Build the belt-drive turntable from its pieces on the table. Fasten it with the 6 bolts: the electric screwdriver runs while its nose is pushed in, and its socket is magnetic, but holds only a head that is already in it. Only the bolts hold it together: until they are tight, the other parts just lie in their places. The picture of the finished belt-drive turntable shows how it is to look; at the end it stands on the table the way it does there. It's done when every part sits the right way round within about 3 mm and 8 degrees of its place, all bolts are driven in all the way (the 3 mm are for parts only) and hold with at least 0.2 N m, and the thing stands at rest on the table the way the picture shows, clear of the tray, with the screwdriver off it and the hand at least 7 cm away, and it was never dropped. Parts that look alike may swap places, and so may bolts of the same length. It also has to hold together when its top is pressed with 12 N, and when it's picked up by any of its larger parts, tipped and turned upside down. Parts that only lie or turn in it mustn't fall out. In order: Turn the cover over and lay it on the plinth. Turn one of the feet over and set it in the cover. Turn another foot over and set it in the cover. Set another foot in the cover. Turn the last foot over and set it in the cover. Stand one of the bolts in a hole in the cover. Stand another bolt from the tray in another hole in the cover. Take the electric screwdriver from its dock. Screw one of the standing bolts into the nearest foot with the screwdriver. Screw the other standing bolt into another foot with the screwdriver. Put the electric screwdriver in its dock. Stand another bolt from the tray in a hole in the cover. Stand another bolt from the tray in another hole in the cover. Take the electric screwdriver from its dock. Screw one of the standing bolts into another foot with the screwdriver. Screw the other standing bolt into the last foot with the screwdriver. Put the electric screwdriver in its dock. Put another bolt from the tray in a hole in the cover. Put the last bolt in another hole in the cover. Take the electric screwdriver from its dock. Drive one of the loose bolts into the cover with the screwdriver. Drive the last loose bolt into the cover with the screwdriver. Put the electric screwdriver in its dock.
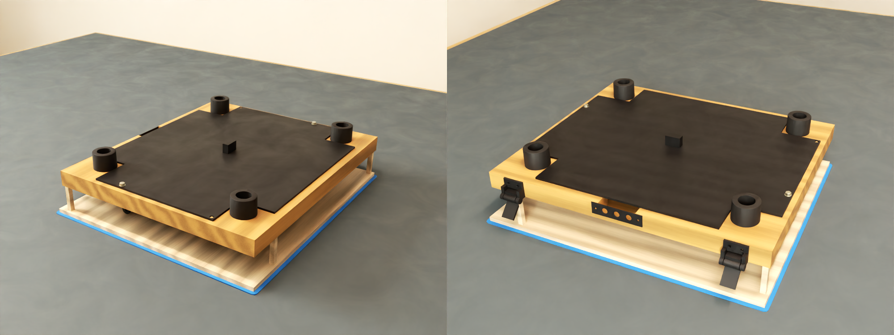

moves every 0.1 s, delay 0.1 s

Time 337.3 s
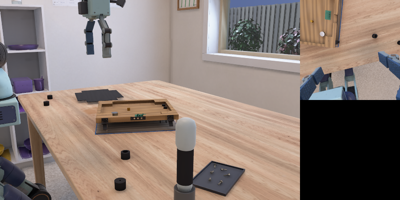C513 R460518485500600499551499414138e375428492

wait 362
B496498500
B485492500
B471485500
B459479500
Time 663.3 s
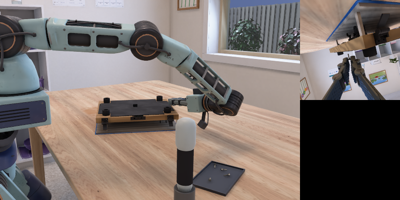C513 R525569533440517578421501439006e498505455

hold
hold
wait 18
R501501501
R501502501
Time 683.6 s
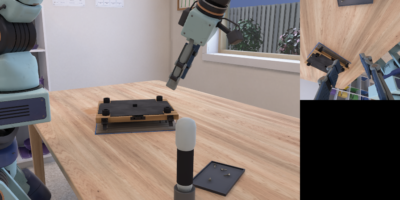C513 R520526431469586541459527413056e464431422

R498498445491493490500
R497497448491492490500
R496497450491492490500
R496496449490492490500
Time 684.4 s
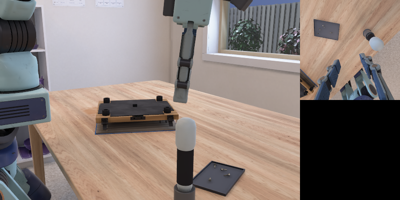C513 R517524386490599512486511402056e452425417

R499499464492494494500
R499500471494496495500
R499502477495497496500
R499505485496498498500
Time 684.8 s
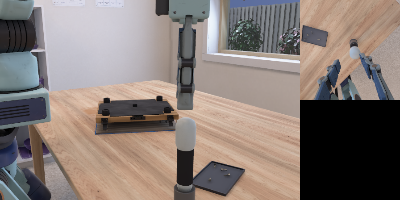C513 R517524371498600502495502400056e448424414

R500506492498499499500
hold
hold
R500500501
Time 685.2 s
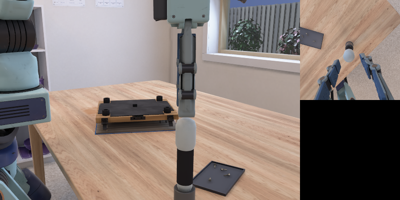C513 R517526368500600499496499400056e448424413

hold
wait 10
R500501500
R501506500
R501514501
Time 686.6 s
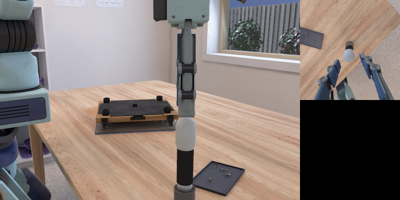C513 R517526368500600499496499400056e448424413

R502520500
R502521500
R501519500
R500516500
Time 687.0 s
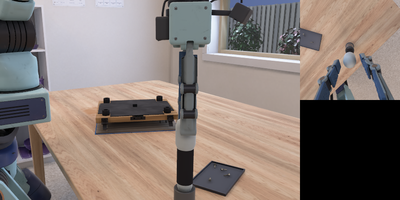C513 R517535368500600499496499400056e451426412

R500512500
R500509500
R500505500
hold
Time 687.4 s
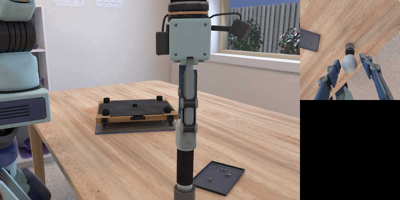C513 R518539368500600499496499400056e453428411

hold
R500500500500500500460
R500500500500500500460
R500500500500500500460
R500500500500500500460
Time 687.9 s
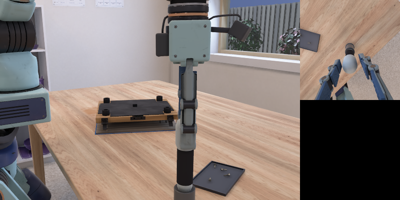C513 R517540368500600499496499400043e453428411

R500500500500500500490
R500500500500500500490
R500500500500500500490
hold
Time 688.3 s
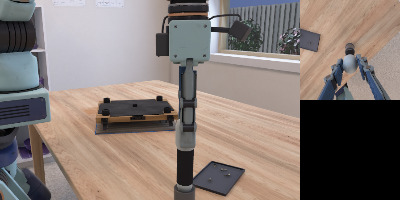C513 R517540368500600499496499400036e453428411

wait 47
R500495500
R499487501
R499477501
R500468500
